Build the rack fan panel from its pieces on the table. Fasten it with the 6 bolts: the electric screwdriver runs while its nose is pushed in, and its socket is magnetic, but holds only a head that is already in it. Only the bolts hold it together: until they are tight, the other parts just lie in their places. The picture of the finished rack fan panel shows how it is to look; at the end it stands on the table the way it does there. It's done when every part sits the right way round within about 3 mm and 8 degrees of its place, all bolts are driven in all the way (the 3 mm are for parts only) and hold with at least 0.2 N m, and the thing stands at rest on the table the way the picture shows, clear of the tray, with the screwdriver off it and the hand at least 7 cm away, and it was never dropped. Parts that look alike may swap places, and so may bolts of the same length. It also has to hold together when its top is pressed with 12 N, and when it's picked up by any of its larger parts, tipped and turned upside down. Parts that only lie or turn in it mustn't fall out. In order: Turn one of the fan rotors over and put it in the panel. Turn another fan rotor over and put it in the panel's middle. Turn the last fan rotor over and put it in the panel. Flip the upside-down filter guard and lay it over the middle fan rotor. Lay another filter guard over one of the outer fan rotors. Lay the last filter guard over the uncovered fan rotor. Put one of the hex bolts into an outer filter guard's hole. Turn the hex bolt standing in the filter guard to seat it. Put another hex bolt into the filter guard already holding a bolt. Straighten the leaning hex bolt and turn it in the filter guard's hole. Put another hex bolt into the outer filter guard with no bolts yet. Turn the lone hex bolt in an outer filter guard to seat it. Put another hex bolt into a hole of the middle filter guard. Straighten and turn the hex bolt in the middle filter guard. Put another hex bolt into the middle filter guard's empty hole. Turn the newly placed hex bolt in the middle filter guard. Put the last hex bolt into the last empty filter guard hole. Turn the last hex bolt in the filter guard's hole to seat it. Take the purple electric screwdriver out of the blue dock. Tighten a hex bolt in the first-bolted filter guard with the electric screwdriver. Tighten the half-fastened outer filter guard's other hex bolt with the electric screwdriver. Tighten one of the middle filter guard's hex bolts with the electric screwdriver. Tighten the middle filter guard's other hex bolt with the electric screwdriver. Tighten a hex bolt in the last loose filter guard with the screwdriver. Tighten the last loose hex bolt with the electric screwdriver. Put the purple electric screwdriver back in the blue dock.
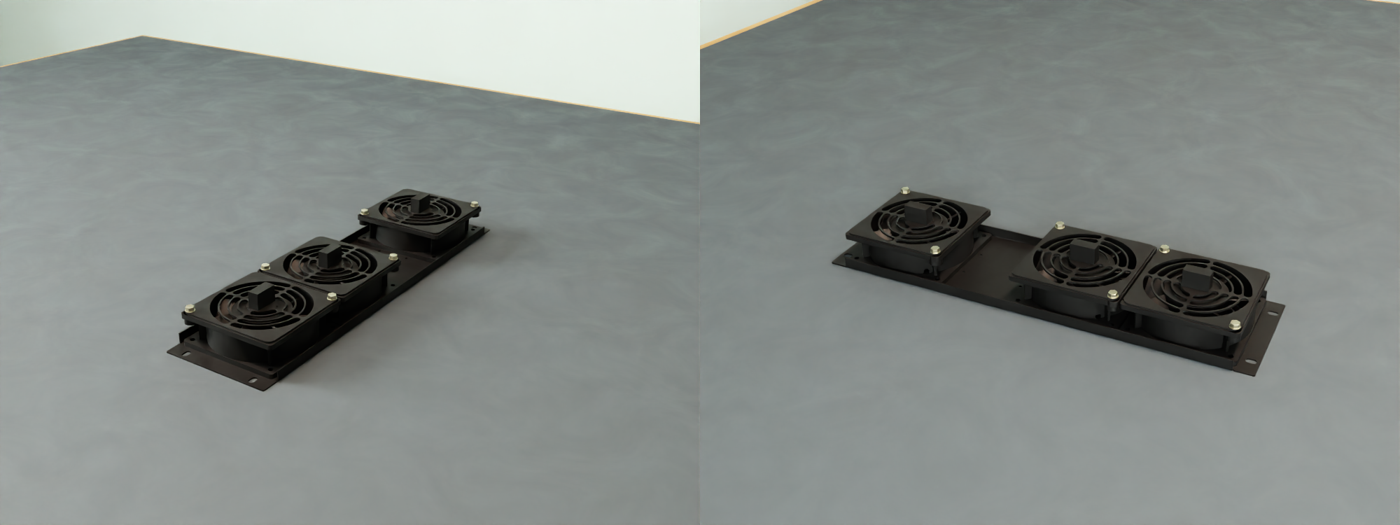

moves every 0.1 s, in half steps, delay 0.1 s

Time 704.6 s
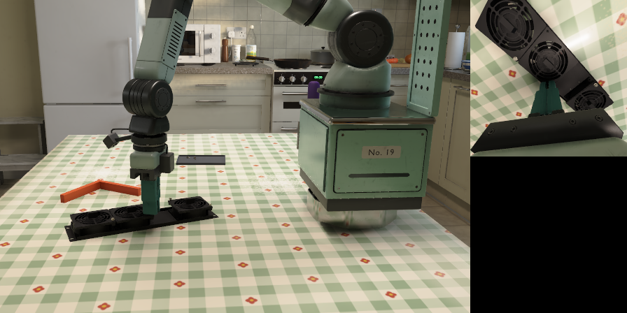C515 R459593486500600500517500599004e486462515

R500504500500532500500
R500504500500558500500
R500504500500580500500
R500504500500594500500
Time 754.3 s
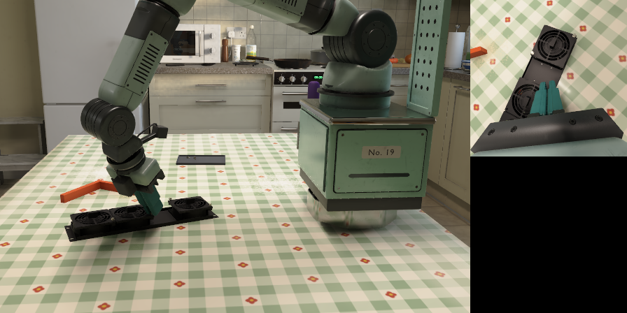C515 R461593489526586543585500448006e487474484

hold
hold
R502502504
hold
R501502502
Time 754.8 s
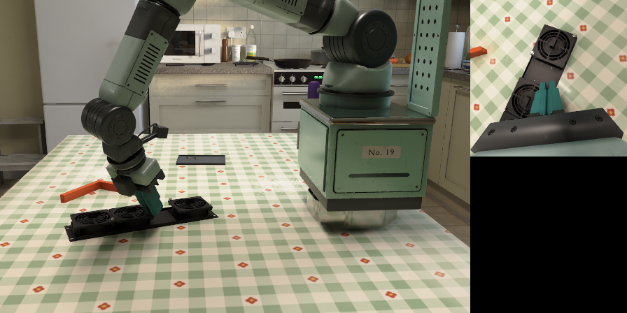C515 R461593489526587543585500448006e487474485

hold
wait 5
Re504500489
hold
R503500501
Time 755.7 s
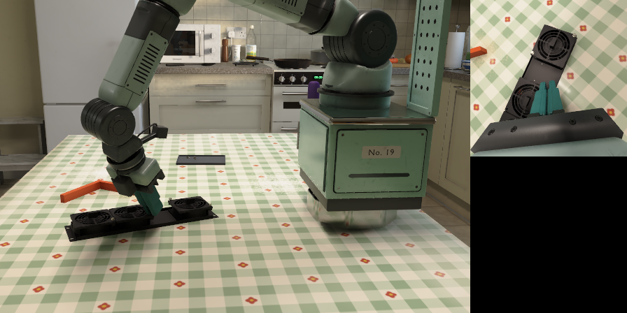C515 R461593489526587543585500448006e487474483

hold
hold
R501500502500500500515
R501500502502500499505
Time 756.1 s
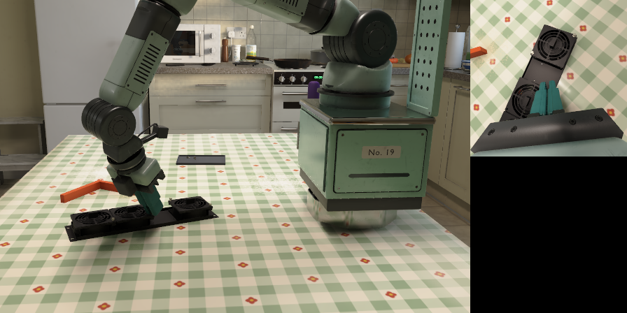C515 R461593489526587543585500448006e487474483

hold
R500500500
hold
hold
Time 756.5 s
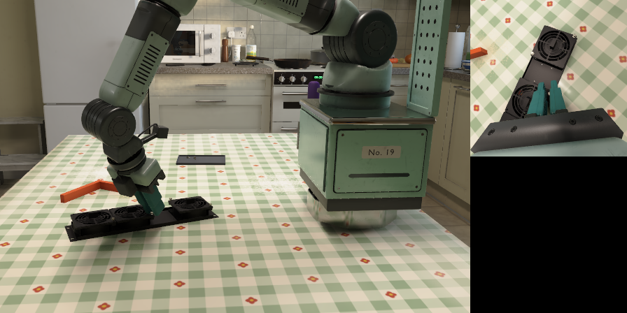C515 R461593489526586544585501448011e487474483

hold
R500496500
R500492500
R500488500
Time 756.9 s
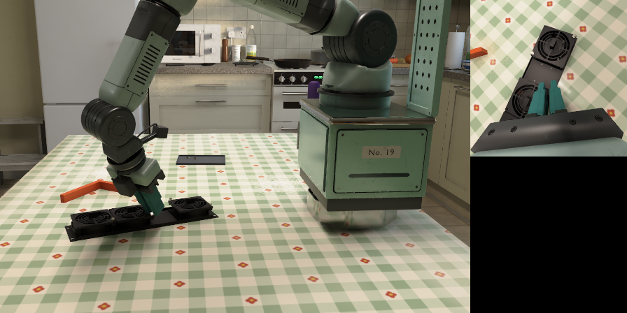C515 R461592489526586544585501448011e487474483

R500488500500500500515
R500488500
R500490500
hold
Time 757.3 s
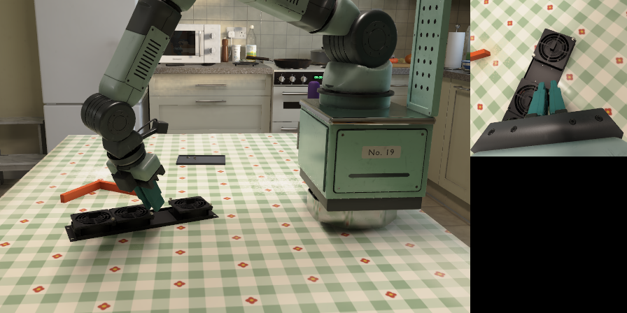C515 R461590489526586544585501448016e488472483

hold
hold
hold
hold
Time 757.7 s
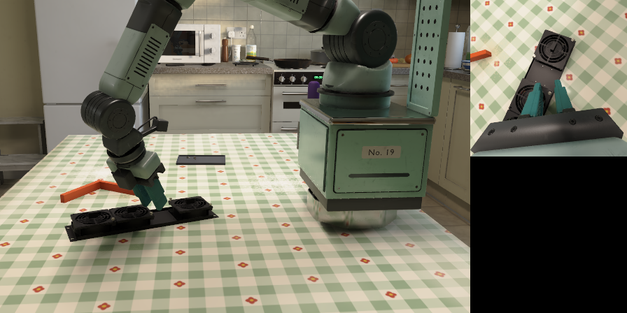C515 R461589489526586544585501448026e488472483

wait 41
R500500500497498499503
R499500498491490500500
R497500499482480499500
R497498497469462499495
R496498495458444500500
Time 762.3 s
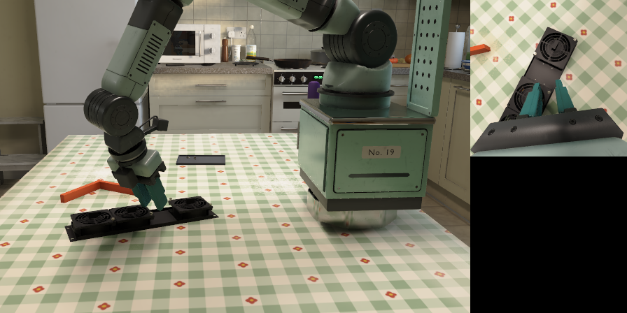C515 R461589489523589540589497455029e488470486

R497500493454434501500
R495504494456430505500
R495504494460424508500
R497504495464420508500
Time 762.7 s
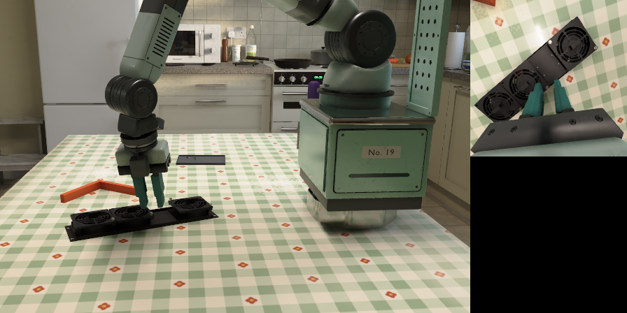C515 R460590487509598517600491501024e488461500

R498502496476412505500
R499502498486404502500
R499500498494398501500
R500500500498400501500
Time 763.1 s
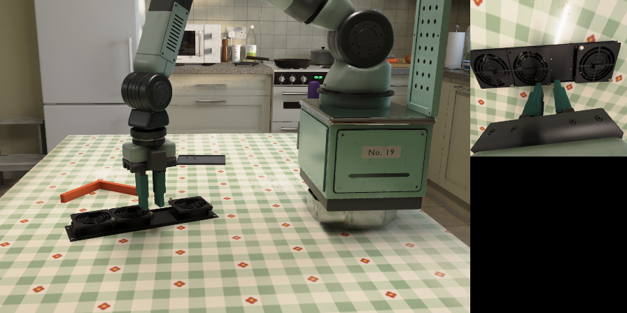C515 R460590486500600500573500568024e487460516

R500500500500404500500
R500502500500416500500
R498500501500436500500
R500500500500460500500
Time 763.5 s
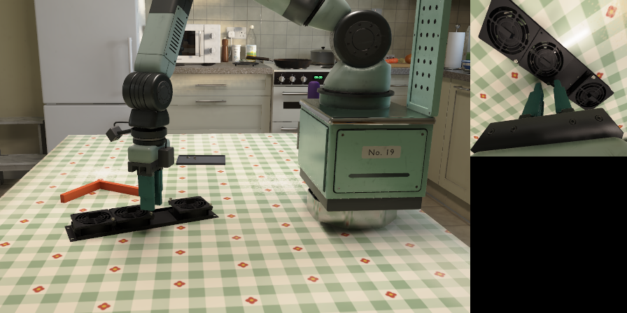C515 R459590486500600500521500598024e486463522

R500500500500482500500
hold
hold
hold
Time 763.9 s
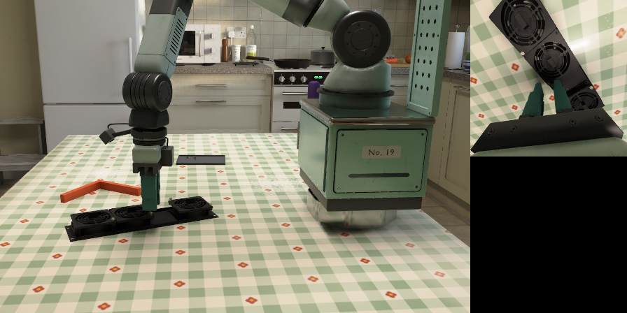C515 R460590486500600500502500600024e485464524

R500500500500500500500
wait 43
R500500500500500500488
R498502501501500497500
R498504501504500494500
R500506500506500489500
R500508500508500483500
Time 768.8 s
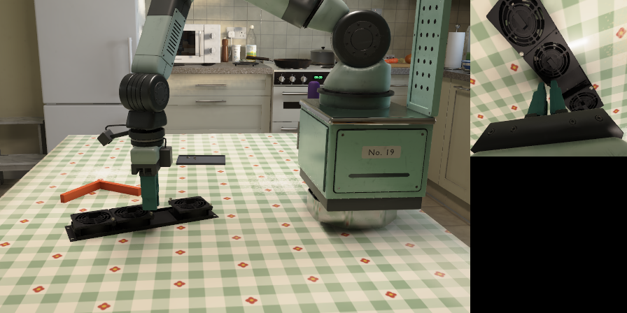C515 R459591486504600502502498600012e484466525

R498510501509500482500
R497510499507500486500
R499510498505500491500
R500506500501500497488
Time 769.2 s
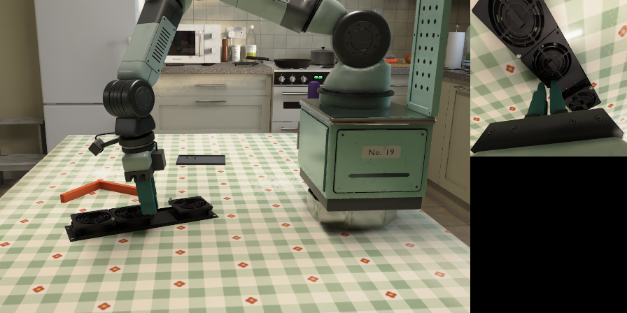C515 R459593486515599507502492600012e481472524

R500504500500500500500
hold
hold
hold
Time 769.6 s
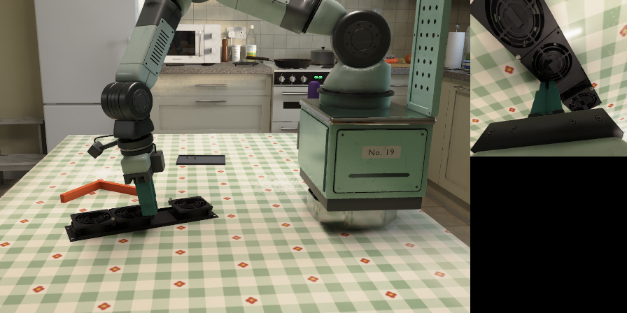C515 R459593486515599507502492600005e481473524

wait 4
Re501492488
hold
R500500500499500503500
R501500502498500505500
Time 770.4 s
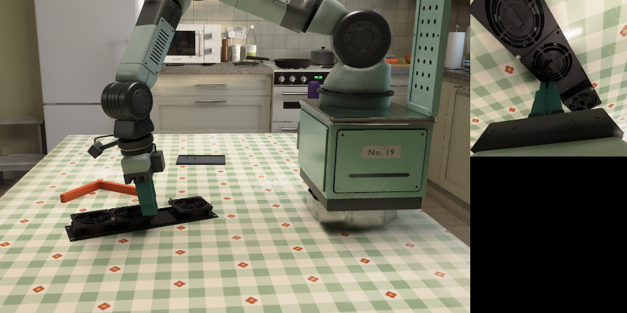C515 R459593486514599507502493600004e481472523

R501500502496500511500
R503500501492500517500
R503500501491500518500
R503500501492500512500
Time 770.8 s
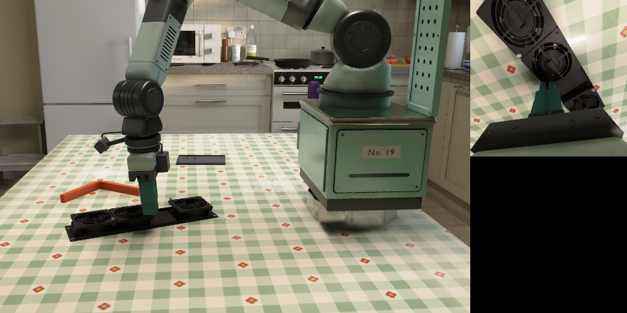C515 R459593486505600502502498600004e483468522

R503500501496500506500
R501500502499500503500
hold
hold
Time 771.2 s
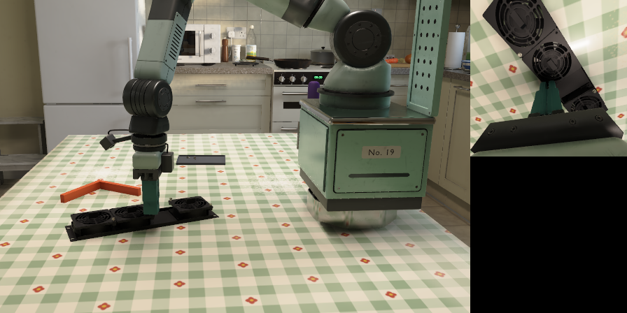C515 R459593486500600499503501600004e484465521

hold
R500500500
hold
hold
R500502500500510500500
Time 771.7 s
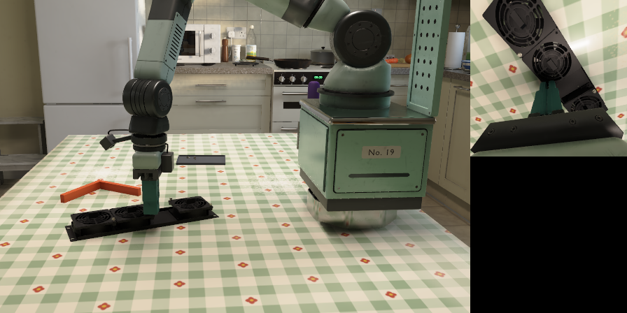C515 R459593487500600500503500600004e484465521

R500504500500526500500
R500504500500550500500
R500504500500576500500
R500504500500592500500
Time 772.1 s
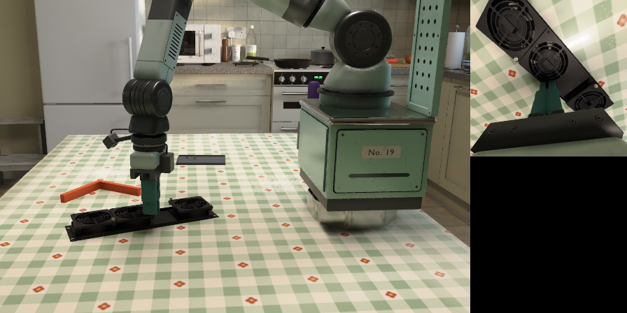C515 R459593487500600500522500598004e485464519

R502504499502596499500
R502504499500596500500
R500504500500594500500
R500504500500596500500
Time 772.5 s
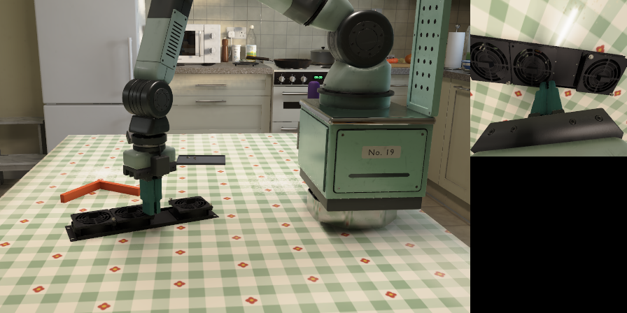C515 R459593487500600500578500562004e486462512

R499504498500596500500
R499504498500596500500
R499504498500594500500
R499504498500592500500
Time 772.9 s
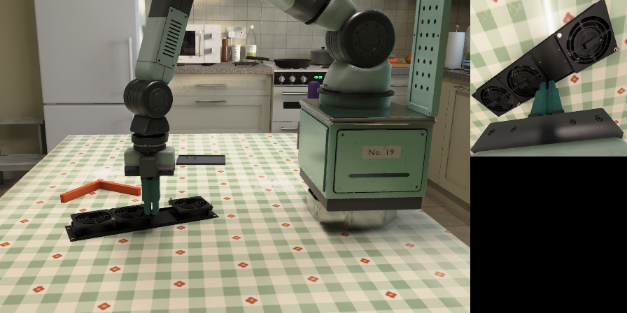C515 R460593487500600500599500489004e488460504

R499504498501594502500
R499504498501598502500
R497504499500598500500
R497504499498596501500
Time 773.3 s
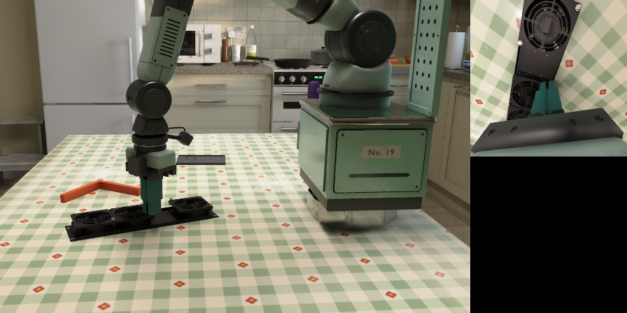C515 R460593487500600500569500428004e490460498

R497504499501594502500
R497504499501584502500
R496504500501572502500
R496504500499546503500
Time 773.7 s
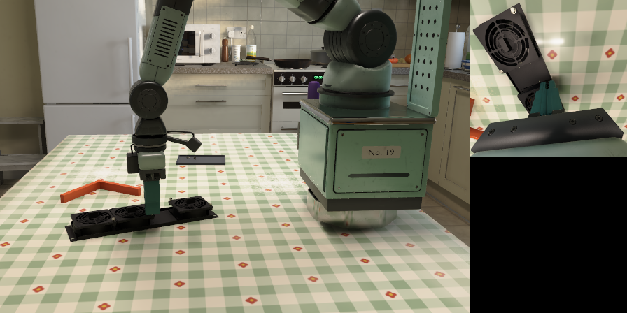C515 R460593487500600500512500401004e491460492

R496504500499520503500
hold
hold
hold
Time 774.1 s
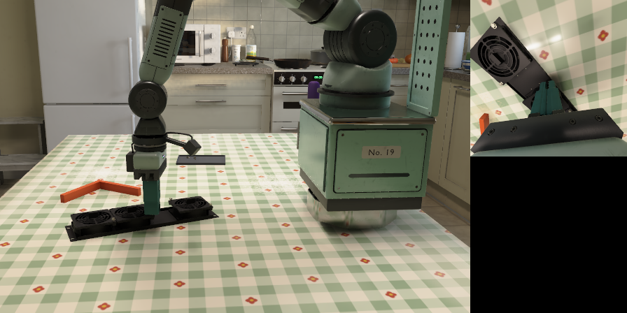C515 R460593487500600500497500400004e491460492

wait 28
R496504502501508502500
R498504501501522502500
R498504501501548502500
R498504501500574500500
R498504501500590500500
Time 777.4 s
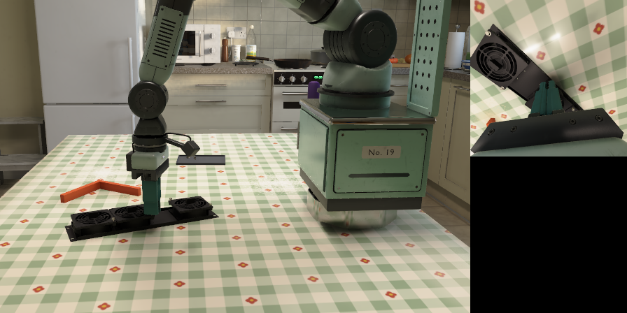C515 R460593487500600500473500404004e492460489

R498504501501594502500
R498504501501596502500
R498504501501596502500
R499504503502596499500
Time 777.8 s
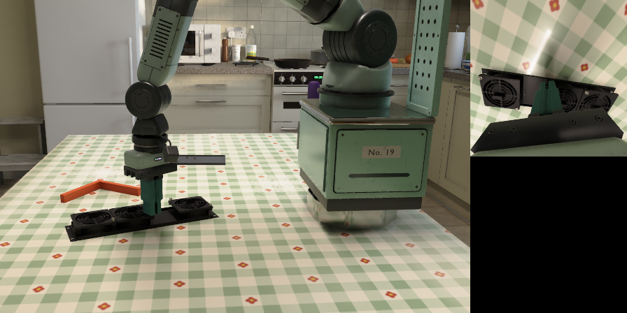C515 R460593486500600500424500435004e494460485

R499504503502594499500
R499504503501596502500
R499504503501594502500
R499504503502594499500
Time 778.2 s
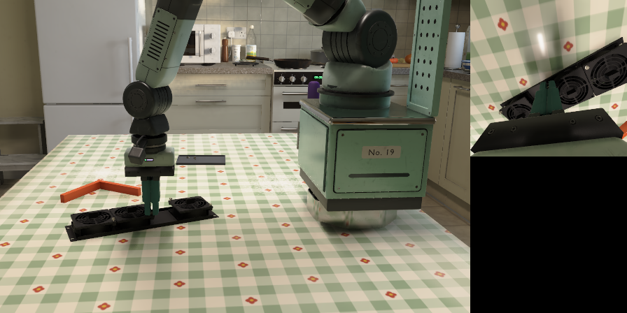C515 R460593486500600500400500508004e497463476

R501504502502594499500
R501504502503596501500
R501504502500594500500
R501504502500594500500
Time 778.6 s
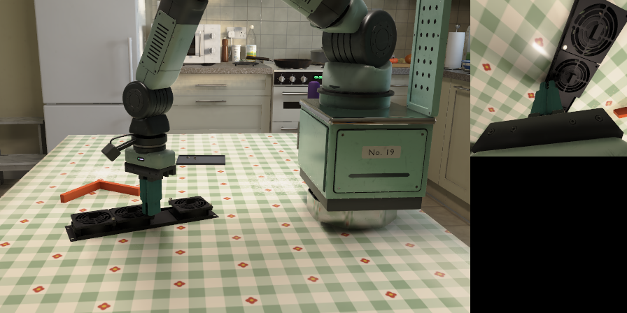C515 R460593486500600500423500563004e499465470

R501504502502596499500
R503504501502594499500
R503504501502594499500
R503504501500584500500
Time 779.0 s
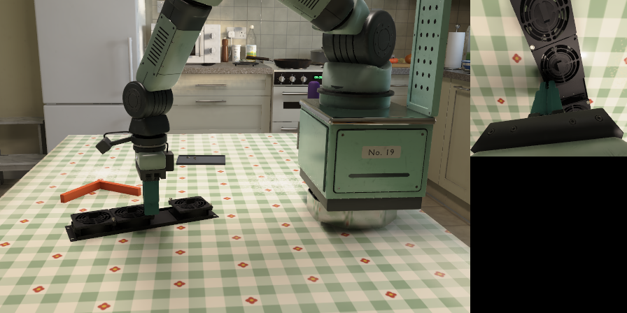C515 R459593486500600500488500599004e502469463

R503504501500568500500
R503502501499540498500
R502500499
hold
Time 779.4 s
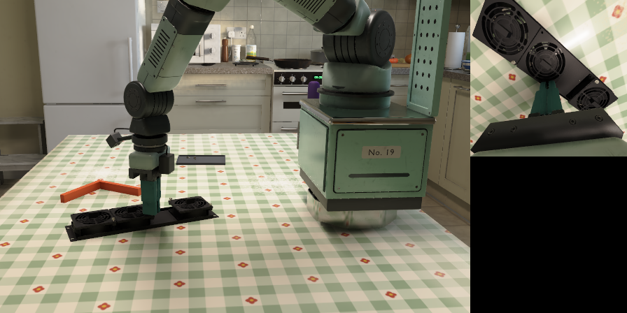C515 R459593487500600499528501596004e503471461

R502500499502500499514
R502500499500500500511
R502500499500500500500
hold
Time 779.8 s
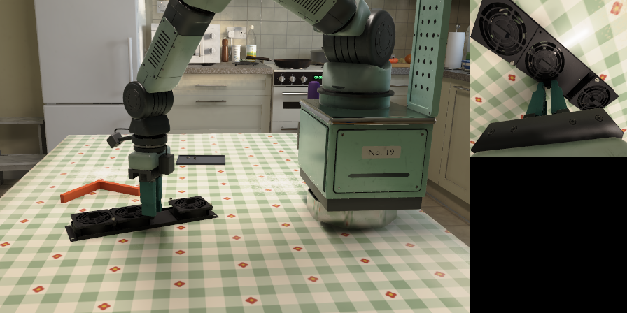C515 R460593486500600500528500596018e504471460

hold
hold
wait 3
Re485480529
hold
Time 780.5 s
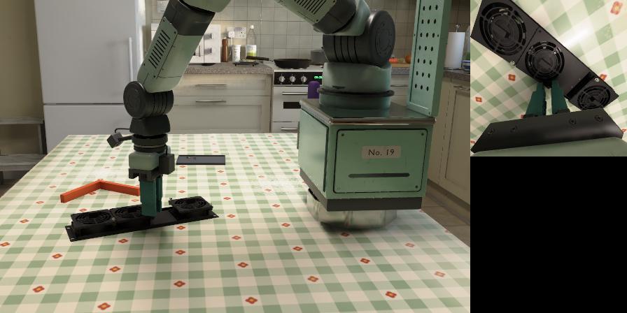C515 R460593486500600500528500596015e504471460

hold
R500500500
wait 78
R500498500
R501494502500498500500
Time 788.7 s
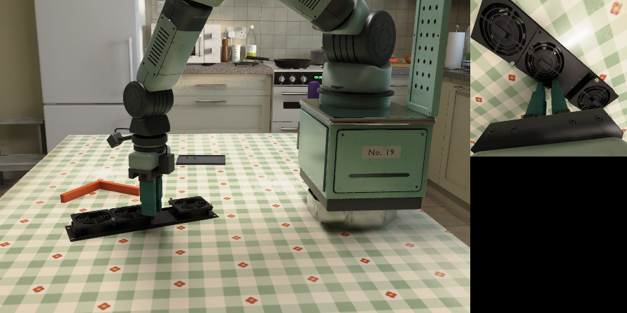C515 R460593486500600500528500596015e502468464

R501490511500494500506
R503482525500484500500
R505476544500470500500
R504472566500456500500
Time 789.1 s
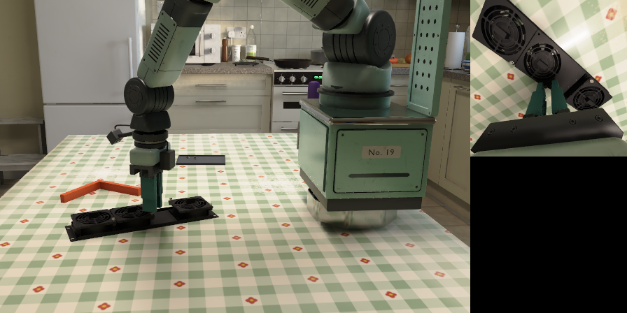C515 R460591490500600500520500598021e501464468

R506474585500444500500
R507476596500434500500
R508478602500428500500
R508480607500422500500
